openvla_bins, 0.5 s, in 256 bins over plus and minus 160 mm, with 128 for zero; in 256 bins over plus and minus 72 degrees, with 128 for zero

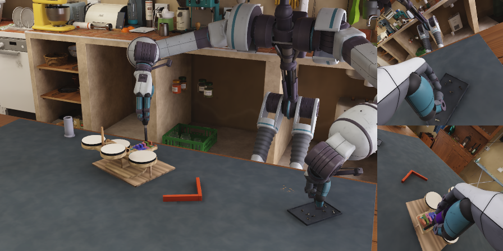R -171 -43 1736, -3 92 38, -10 38 -92, 25, tips 21 34 153, 33 79 154, 9 81 154. L 411 256 1422, 3 92 39, -3 39 -92, 0, tips 24 -45 133, 27 -72 136, 9 -54 93. Base. Camera 1547, 0 -93 -37

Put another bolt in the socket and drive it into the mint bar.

128 127 131 128 128 128 22 128 128 128 128 128 128 128 128 128 128 128 128 128 128 128 0 128 128 128 128 128 128 128 128 128 128 128 128
